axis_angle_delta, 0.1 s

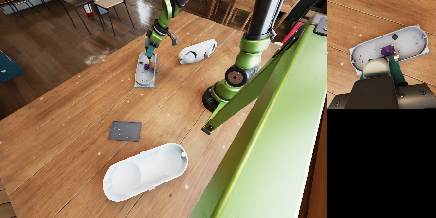R 442 68 147, 41 24 -88, 49 -87 0, 34. Camera 21 451 527, 30 -36 -88, -77 -64 0

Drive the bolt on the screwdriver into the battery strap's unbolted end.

position: 0.0 0.0 -0.3; rotation: -0.58 0.77 -0.28 0.2; gripper: 0.0
